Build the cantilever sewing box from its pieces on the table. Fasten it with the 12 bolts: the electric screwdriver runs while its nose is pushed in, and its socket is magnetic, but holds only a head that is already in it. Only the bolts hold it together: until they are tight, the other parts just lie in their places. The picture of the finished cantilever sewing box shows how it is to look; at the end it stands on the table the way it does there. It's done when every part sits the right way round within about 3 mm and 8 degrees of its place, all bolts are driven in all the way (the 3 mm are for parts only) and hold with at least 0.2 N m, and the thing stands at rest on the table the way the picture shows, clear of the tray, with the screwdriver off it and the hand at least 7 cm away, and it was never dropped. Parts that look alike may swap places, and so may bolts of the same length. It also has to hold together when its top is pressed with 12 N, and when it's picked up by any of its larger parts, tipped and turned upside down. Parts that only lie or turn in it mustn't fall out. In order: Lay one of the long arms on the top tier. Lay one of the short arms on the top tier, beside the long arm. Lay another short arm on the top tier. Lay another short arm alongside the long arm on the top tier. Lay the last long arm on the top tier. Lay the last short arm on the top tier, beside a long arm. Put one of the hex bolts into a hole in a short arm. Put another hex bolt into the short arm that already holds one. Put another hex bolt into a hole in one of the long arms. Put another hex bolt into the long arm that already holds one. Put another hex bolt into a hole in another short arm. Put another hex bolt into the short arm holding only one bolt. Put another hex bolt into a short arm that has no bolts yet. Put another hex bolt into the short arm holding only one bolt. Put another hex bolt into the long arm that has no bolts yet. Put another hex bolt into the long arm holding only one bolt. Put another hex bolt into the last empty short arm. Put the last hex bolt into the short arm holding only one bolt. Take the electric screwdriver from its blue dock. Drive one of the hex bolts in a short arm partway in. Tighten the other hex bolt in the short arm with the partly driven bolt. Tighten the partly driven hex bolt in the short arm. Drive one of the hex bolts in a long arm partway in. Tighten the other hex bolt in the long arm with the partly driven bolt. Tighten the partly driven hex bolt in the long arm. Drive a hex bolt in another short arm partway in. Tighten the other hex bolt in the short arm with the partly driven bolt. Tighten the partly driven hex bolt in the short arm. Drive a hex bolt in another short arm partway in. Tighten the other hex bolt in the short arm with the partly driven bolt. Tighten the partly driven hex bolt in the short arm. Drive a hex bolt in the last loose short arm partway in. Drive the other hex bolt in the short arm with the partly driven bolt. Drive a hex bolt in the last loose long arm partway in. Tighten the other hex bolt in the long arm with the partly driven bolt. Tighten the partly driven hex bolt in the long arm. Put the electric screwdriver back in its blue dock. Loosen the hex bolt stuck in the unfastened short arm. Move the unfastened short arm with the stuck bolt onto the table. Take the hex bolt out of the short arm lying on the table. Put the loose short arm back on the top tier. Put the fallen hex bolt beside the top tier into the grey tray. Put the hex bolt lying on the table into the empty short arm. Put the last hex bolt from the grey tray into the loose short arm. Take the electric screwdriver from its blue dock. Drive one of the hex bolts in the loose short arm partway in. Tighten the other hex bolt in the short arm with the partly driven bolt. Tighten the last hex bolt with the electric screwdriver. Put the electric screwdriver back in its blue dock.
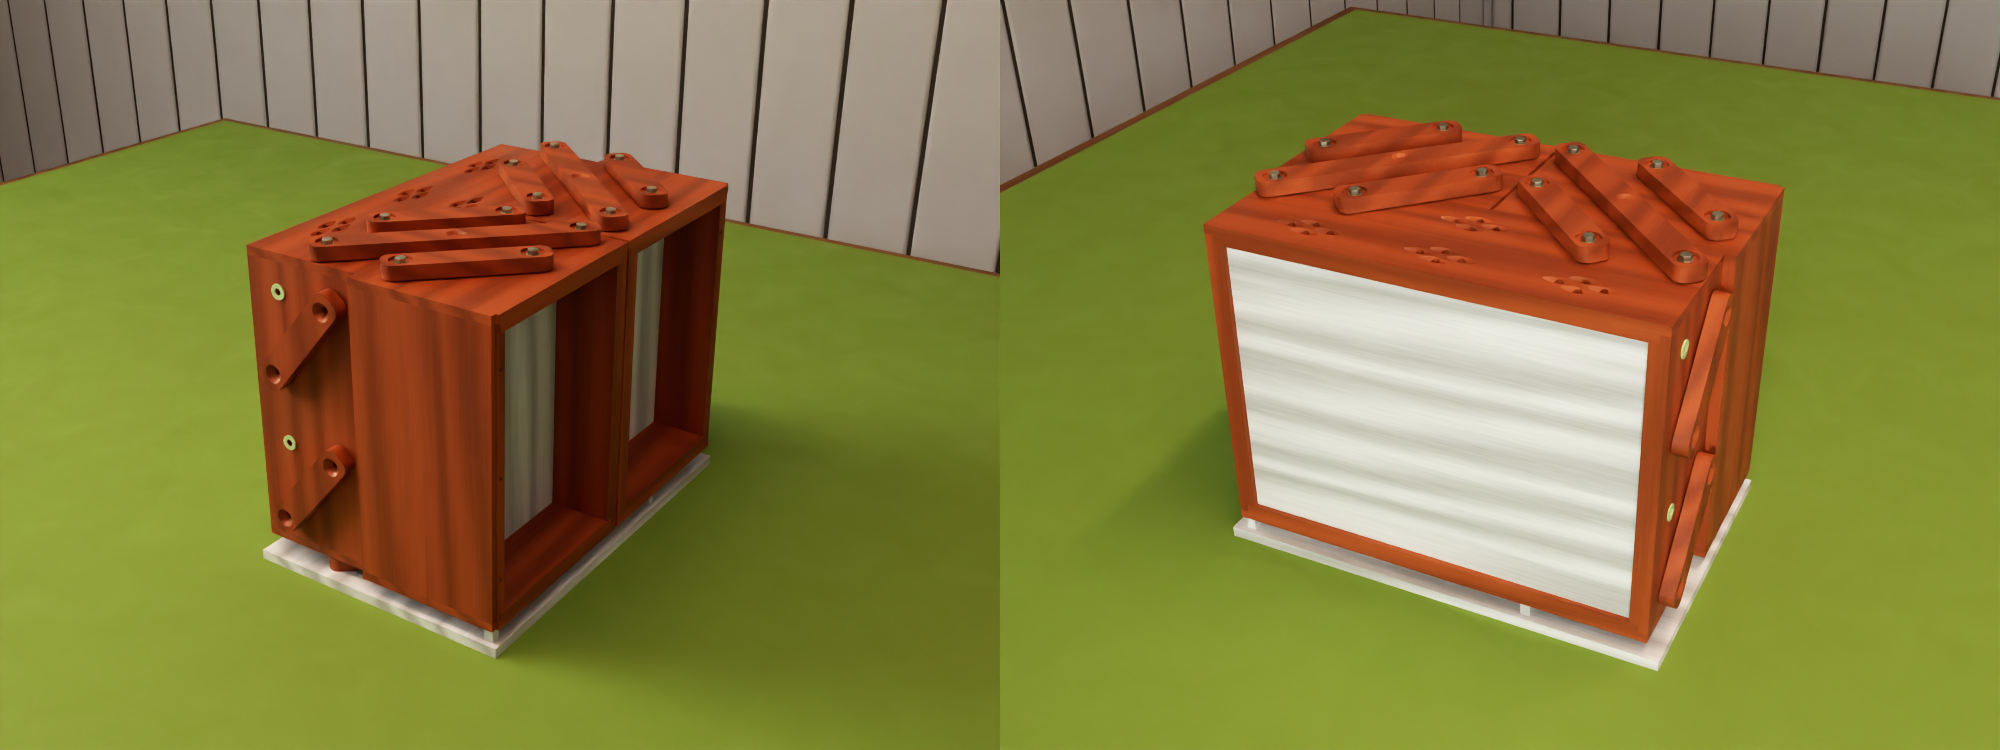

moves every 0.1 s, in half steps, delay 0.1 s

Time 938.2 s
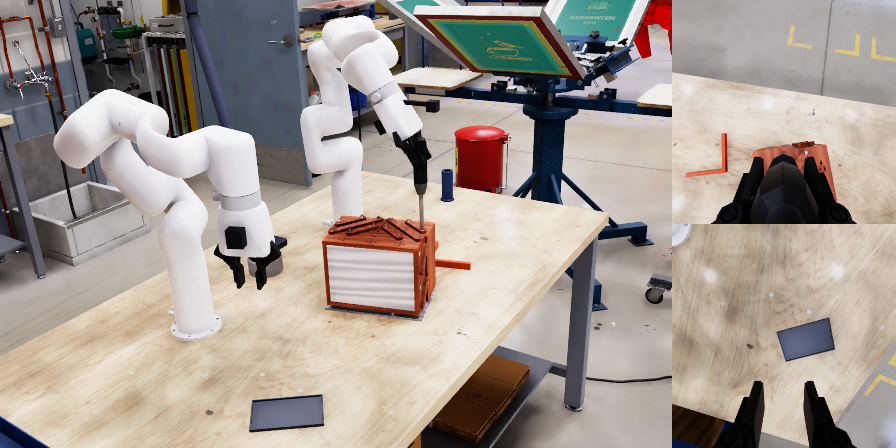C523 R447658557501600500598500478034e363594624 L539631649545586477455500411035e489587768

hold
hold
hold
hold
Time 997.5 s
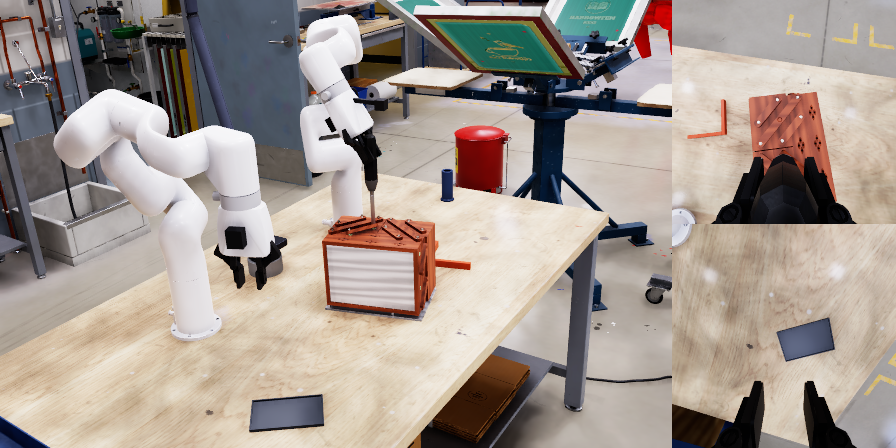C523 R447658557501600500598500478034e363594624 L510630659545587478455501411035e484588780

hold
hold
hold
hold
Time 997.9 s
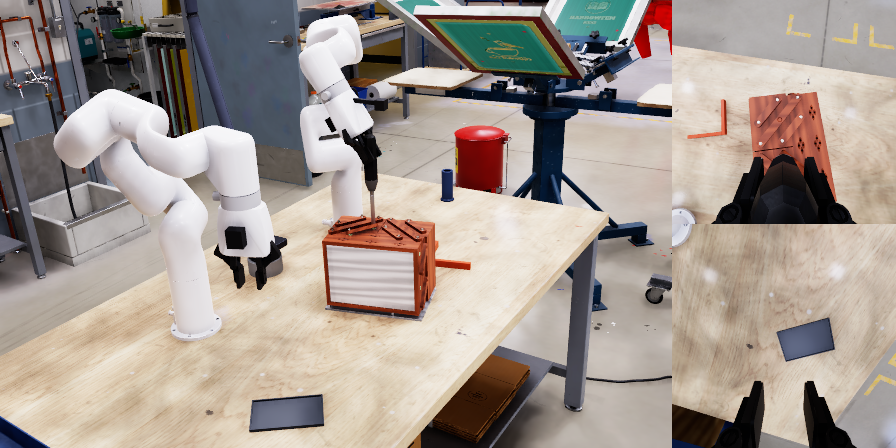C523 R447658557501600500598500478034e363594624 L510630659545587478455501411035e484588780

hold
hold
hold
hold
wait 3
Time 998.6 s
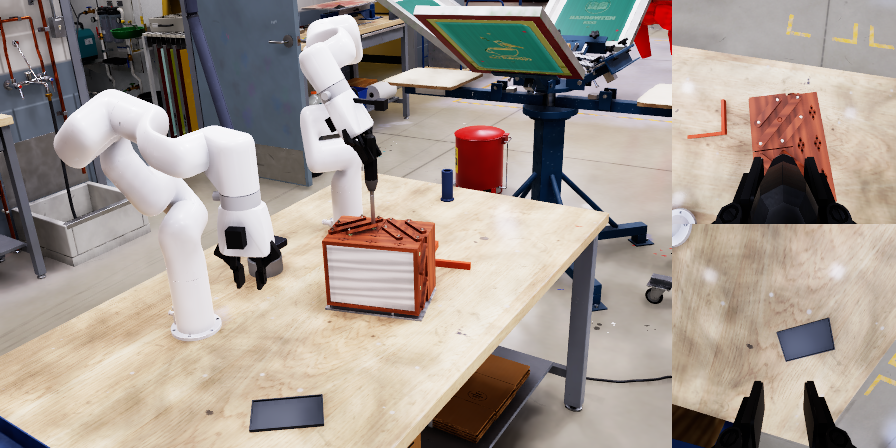C523 R447658557501600500598500478034e363594624 L510630659545587478455501411035e484588780

hold
hold
hold
hold
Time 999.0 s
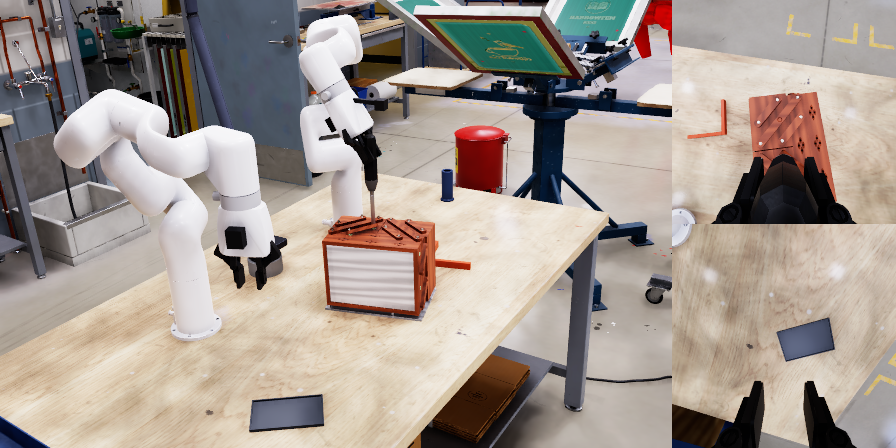C523 R447658557501600500598500478034e363594624 L510630659545587478455501411035e484588780

hold
hold
hold
hold
hold
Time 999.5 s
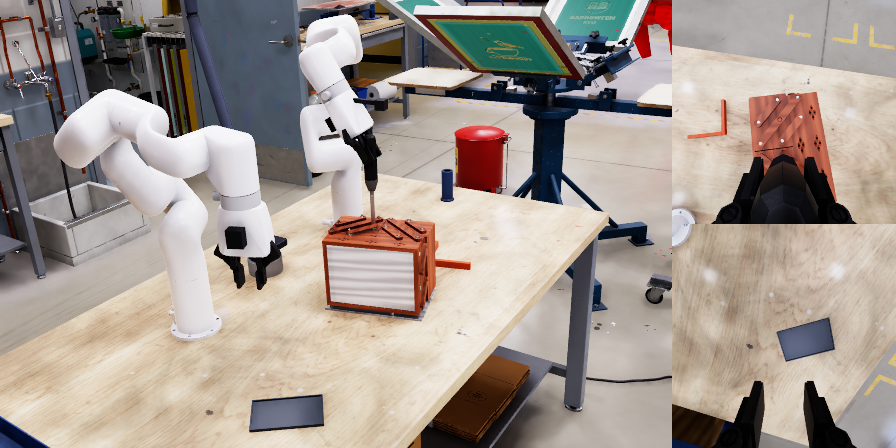C523 R447658557501600500598500478034e363594624 L510630659545587478455501411035e484588780

hold
hold
hold
hold
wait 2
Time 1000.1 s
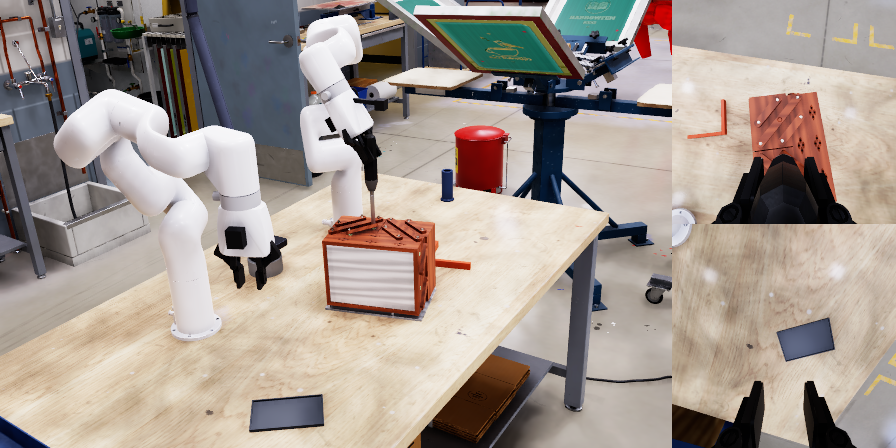C523 R447658557501600500598500478034e363594624 L510630659545587478455501411035e484588780

hold
hold
hold
hold
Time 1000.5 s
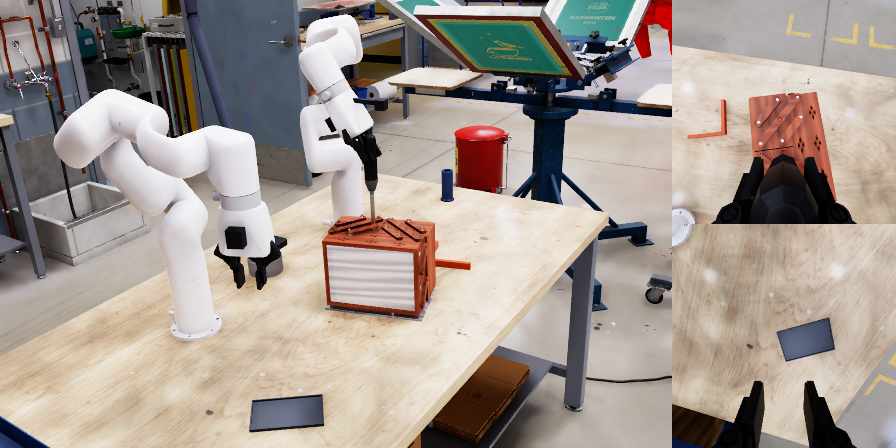C523 R447658557501600500598500478034e363594624 L510630659545587478455501411035e484588780

hold
hold
hold
hold
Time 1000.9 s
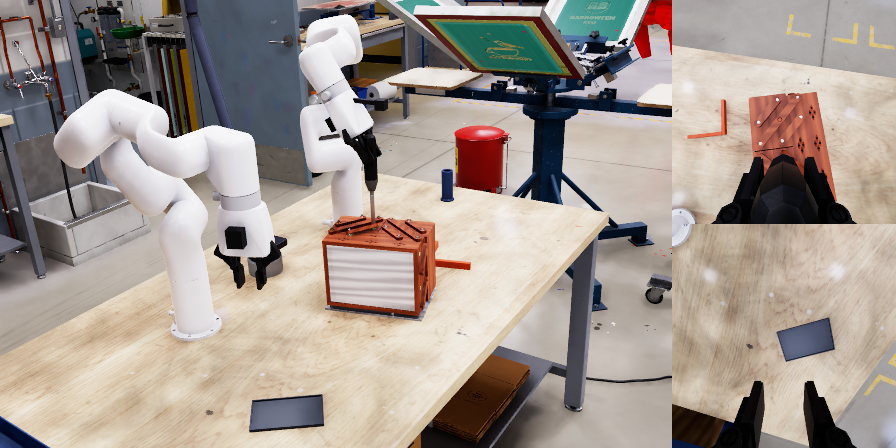C523 R447658557501600500598500478034e363594624 L510630659545587478455501411035e484588780

hold
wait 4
L500498498
L500492500
L500484502
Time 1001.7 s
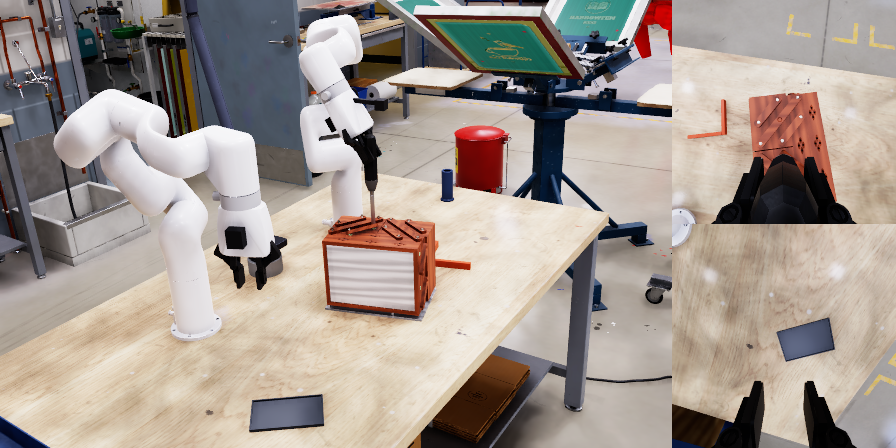C523 R447658557501600500598500478034e363594624 L510630659545587478455501411035e484588780

L498474502
L500470498
L502472496
L504476496
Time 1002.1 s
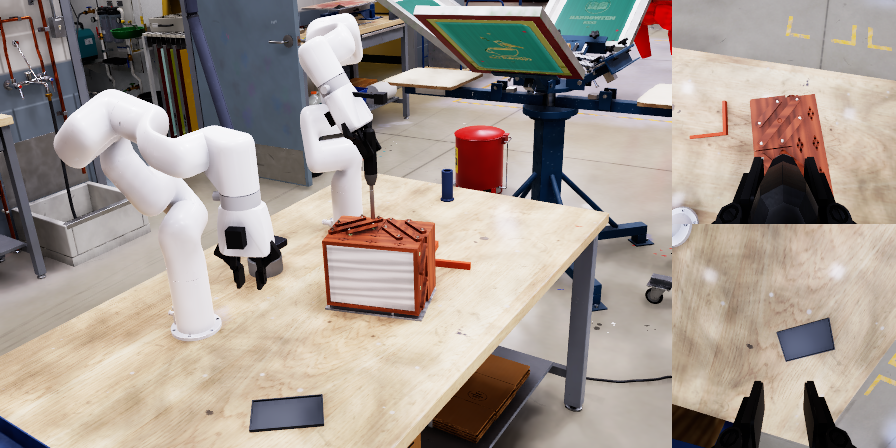C523 R447658557501600500598500478034e363594624 L510626659545587478455500411035e484588780

hold
hold
hold
hold
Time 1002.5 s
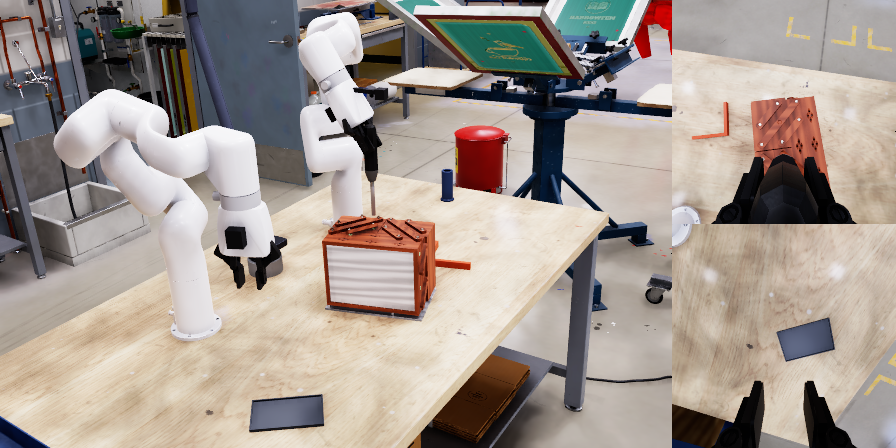C523 R447658557501600500598500478034e363594624 L510624659545587478455501411035e485588778

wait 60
L485496493
L466496485
L443494475
L433494470
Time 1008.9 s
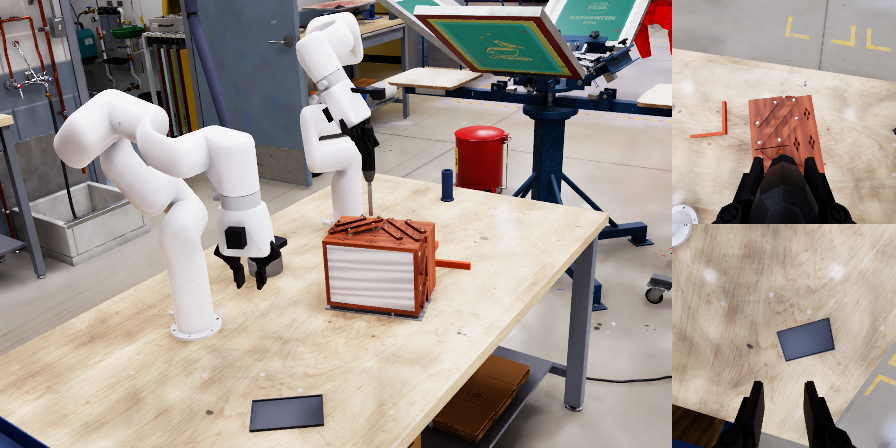C523 R447658557501600500598500478034e363594624 L507624658545587478455500411035e485588777

L437494472
L454496480
L477498490
hold
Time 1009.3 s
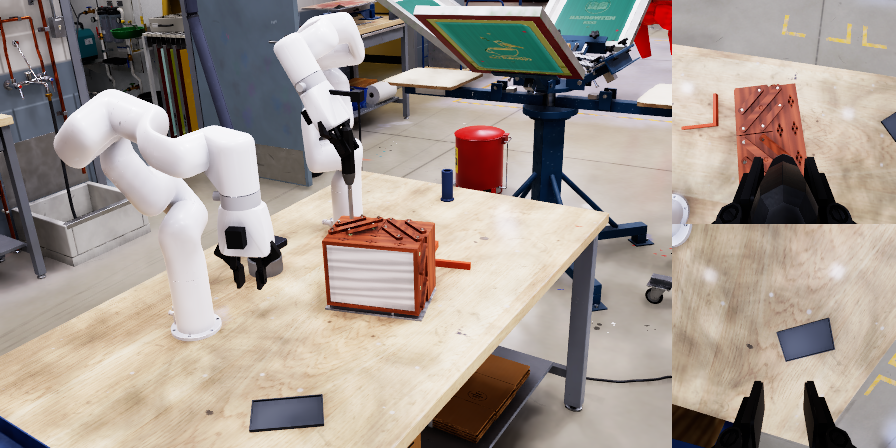C523 R447658557500600500598500478034e363594624 L496623652545587478455501411035e486587770

hold
hold
hold
L500498500
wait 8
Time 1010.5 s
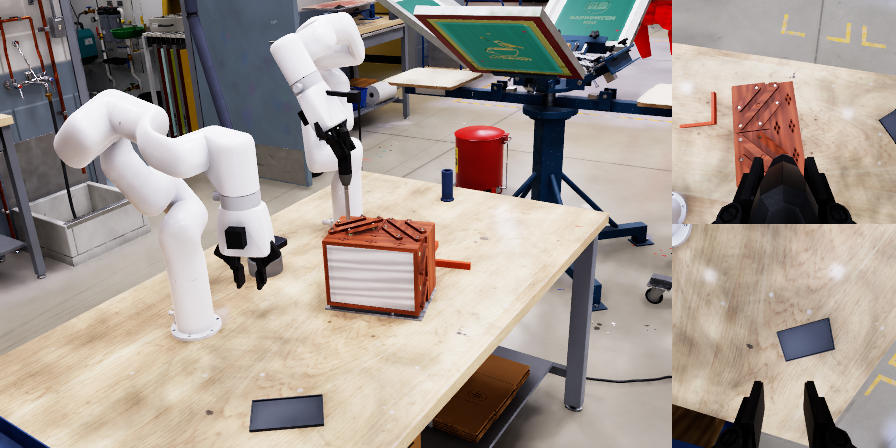C523 R447658557501600500598500478034e363594624 L494623652545587478455501411035e486587770

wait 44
L514502503
L535510507
L547520510
L539526508
L525522506
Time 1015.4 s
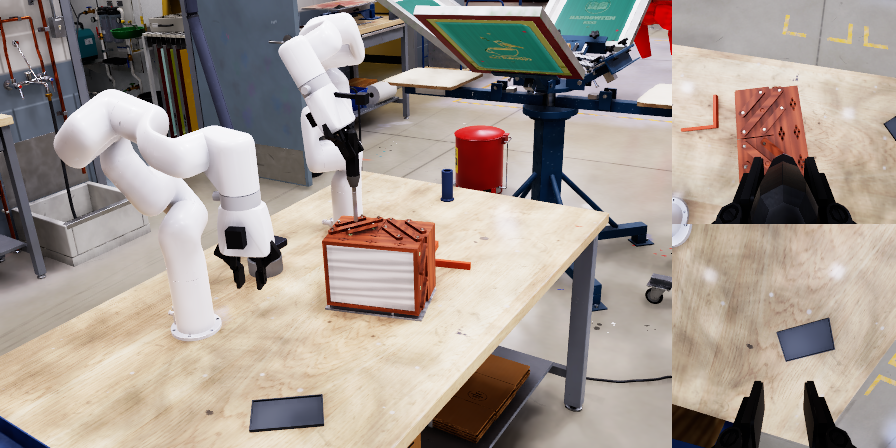C523 R447658557501600500598500478034e363594624 L500625653545587478455501411035e485587772

hold
L502500502
hold
hold
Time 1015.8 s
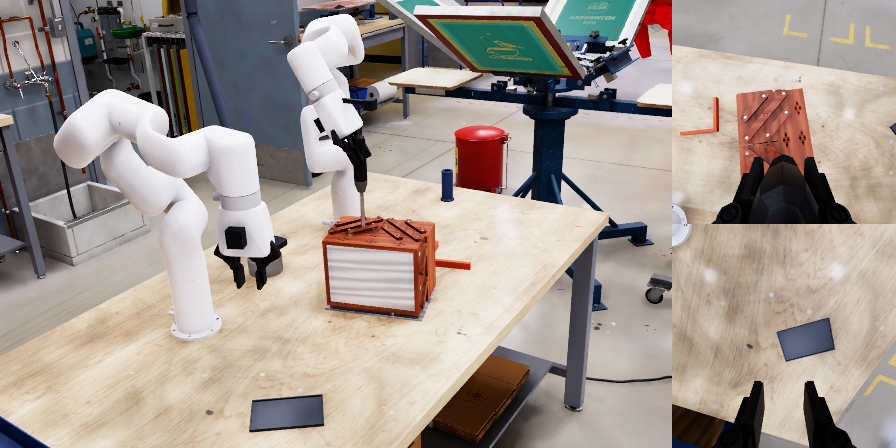C523 R447658557501600500598500478034e363594624 L503628654545587478455500411035e485587774

hold
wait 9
L498500502
L498502502
L498504502
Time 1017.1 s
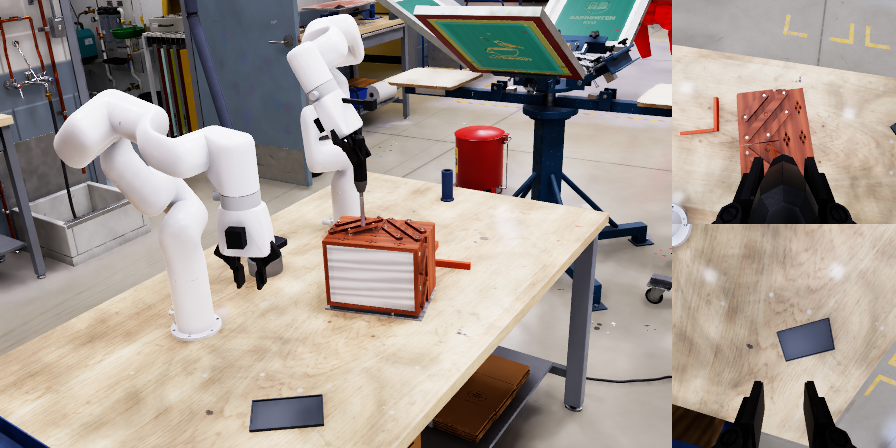C523 R447658557501600500598500478034e363594624 L503629654545587478455501411035e485587774

hold
L500502500
L500502500
L500504500
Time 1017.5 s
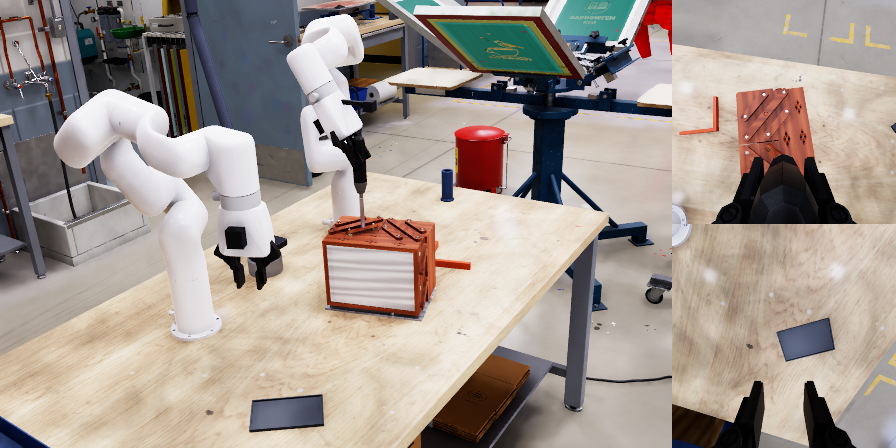C523 R447658557501600500598500478034e363594624 L503630654545587478455501411035e485587774

L500502500
L500502500
L500504500
L500504500
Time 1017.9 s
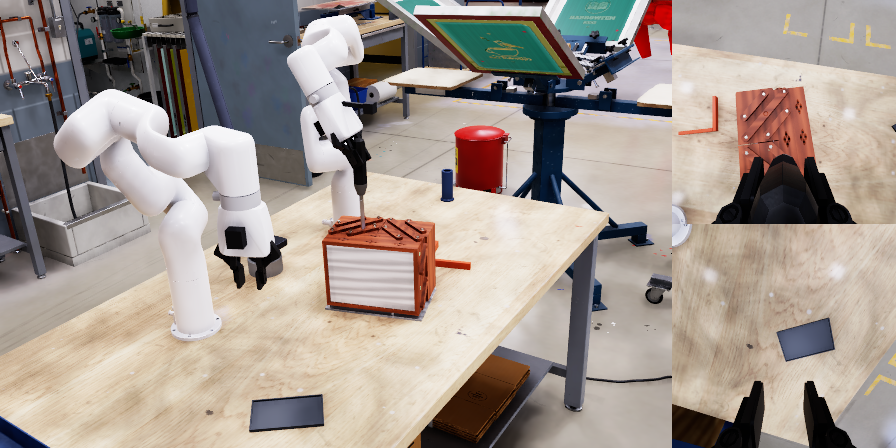C523 R447658557501600500598500478034e363594624 L503631654545587478455500411035e485587774

L500504500
hold
L500504500
L500506500
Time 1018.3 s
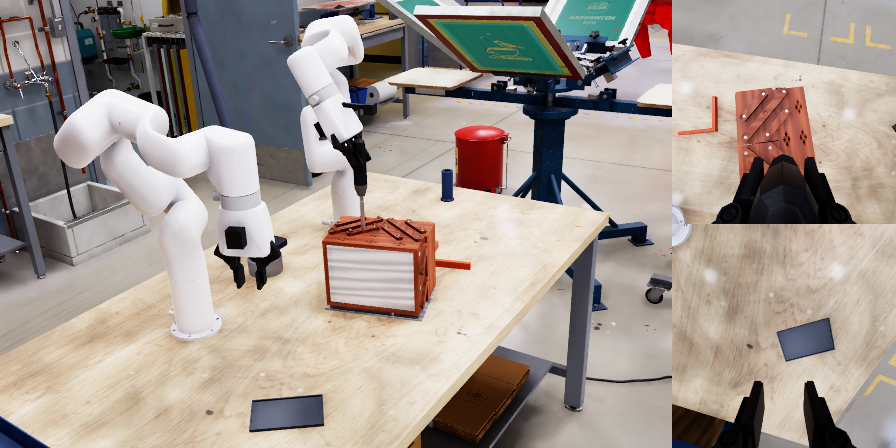C523 R447658557501600500598500478034e363594624 L503631654545587478455500411035e485587774

hold
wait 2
L500504500
hold
hold
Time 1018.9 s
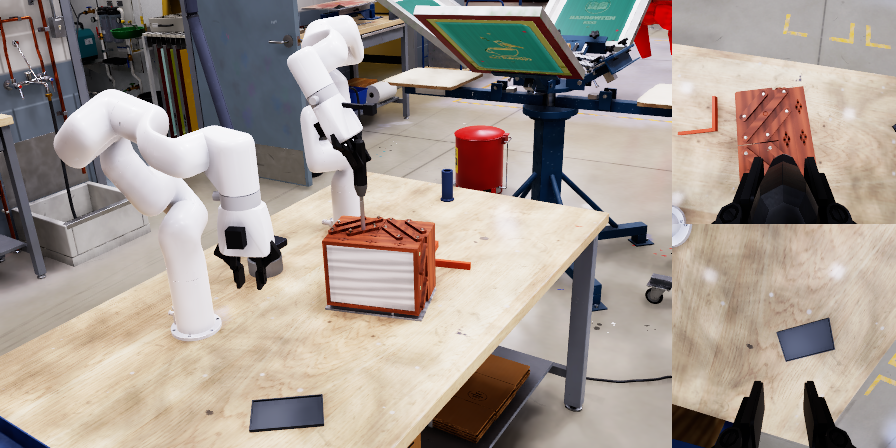C523 R447658557501600500598500478034e363594624 L503631654545587478455500411035e485587774

hold
hold
L500502500
hold
hold
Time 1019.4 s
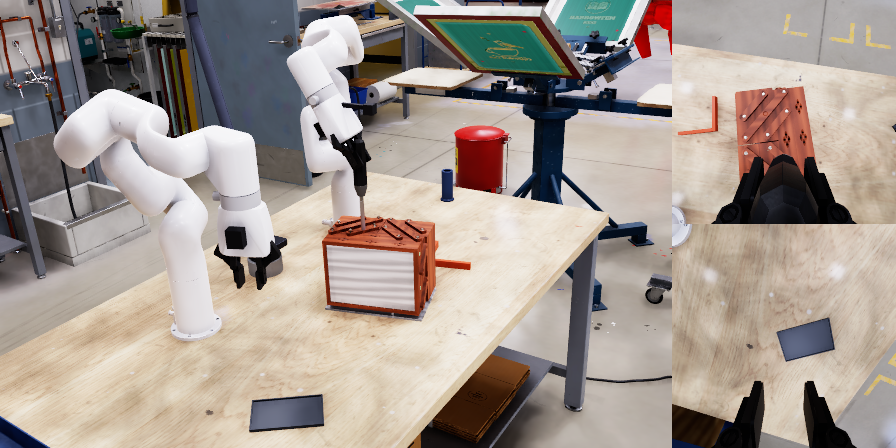C523 R447658557501600500598500478034e363594624 L503631654545586478455501411035e485587774

hold
hold
hold
hold
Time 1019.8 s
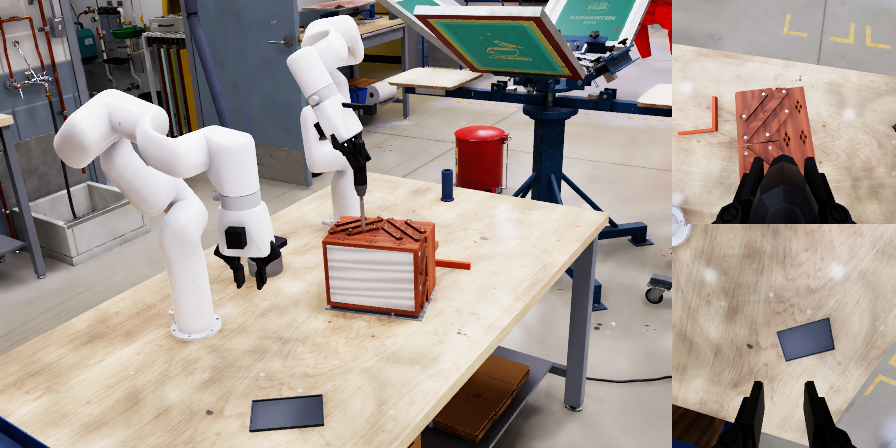C523 R447658557501600500598500478034e363594624 L503631654545587478455501411035e485587774

hold
hold
hold
hold
